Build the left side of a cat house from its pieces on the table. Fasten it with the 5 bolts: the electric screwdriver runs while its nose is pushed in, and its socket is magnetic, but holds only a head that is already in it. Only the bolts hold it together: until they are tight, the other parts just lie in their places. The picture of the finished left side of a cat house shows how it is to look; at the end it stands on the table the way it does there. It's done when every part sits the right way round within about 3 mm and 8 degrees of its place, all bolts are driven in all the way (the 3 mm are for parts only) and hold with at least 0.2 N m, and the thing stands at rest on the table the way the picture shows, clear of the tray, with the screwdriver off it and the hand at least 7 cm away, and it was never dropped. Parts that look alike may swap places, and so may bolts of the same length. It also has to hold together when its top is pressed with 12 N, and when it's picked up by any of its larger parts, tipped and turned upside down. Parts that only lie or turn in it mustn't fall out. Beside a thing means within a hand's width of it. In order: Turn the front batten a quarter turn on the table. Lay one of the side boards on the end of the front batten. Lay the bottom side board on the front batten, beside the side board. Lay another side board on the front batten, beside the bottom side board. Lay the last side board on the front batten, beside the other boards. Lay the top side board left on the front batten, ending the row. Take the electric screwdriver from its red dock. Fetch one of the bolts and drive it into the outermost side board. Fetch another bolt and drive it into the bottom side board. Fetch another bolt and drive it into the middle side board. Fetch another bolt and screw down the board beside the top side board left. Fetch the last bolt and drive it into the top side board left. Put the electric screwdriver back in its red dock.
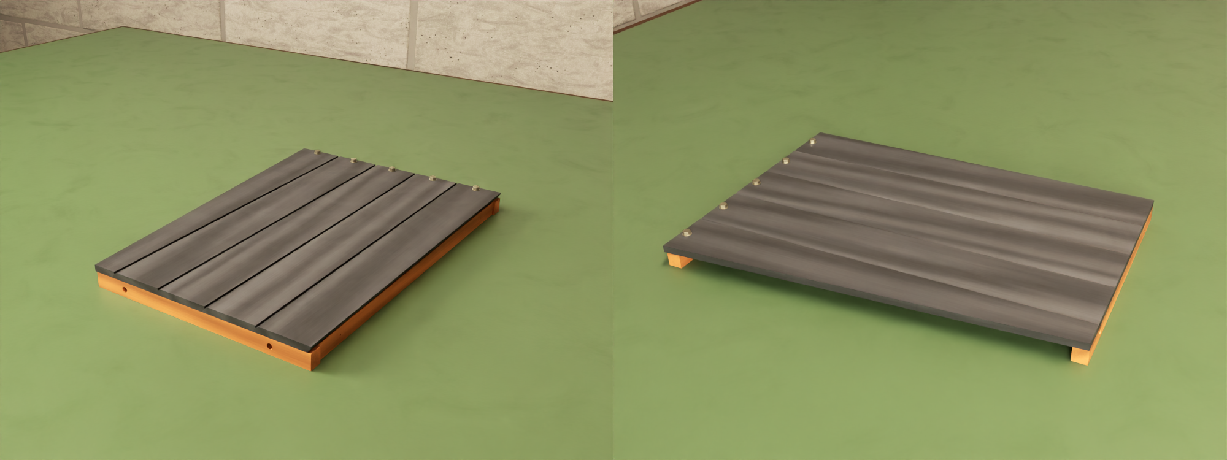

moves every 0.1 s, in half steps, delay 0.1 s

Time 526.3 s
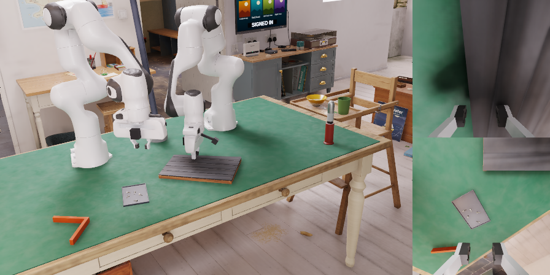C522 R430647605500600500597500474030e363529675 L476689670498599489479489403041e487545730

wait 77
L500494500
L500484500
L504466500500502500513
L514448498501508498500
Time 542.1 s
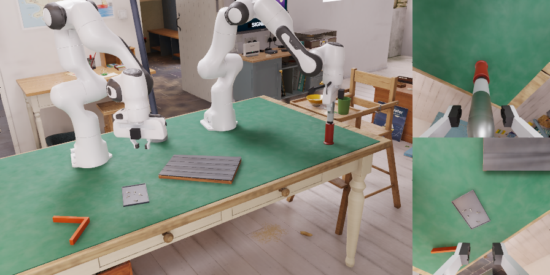C522 R430647605500600500597500474030e363529675 L634651700499600499549501587054e541540743

hold
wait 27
L500500500501500498460
L500500500501500498460
L498500499500500500460
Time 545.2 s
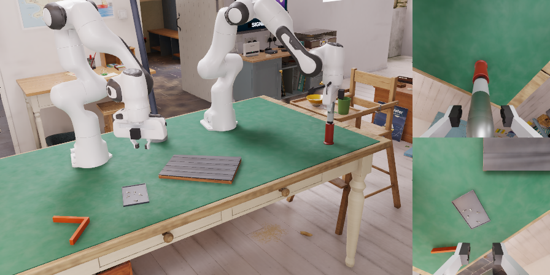C522 R430647605500600500597500474030e363529675 L634651700500600500549500587045e541540743

L500500500499500502462
hold
hold
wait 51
R501500498500500500495
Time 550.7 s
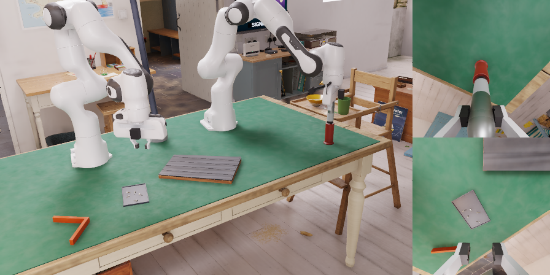C522 R430647605500600500597500474030e363529675 L634651700500600499549501587030e541540743

R503504493500496500500 L500494500
R506512483500490500495 L498488499
R512528466500478500500 L498476499
R521542448500468500495 L501466498
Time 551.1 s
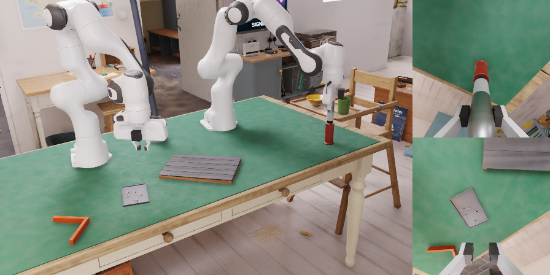C522 R431649602500600500598500479021e364529673 L634649700500600499549501587030e541540743

R524560436500458500500 L503448499
R520572432500448500496 L503434499
R498582448498444499500 L501422498
R480586468498444499500 L501420498502500501500
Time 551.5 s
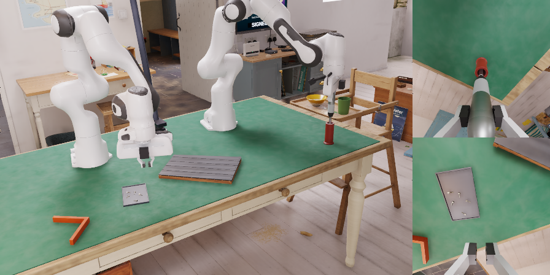C522 R435662589499600501599501513012e376534658 L634638700500600499549501587030e538537747

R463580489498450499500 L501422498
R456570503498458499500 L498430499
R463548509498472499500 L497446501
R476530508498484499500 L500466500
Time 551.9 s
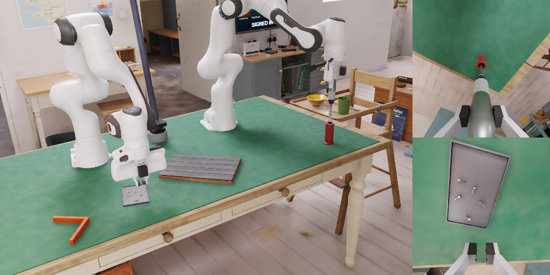C522 R427678587499600500589500546012e381540647 L634623700500600500549500587030e534534753

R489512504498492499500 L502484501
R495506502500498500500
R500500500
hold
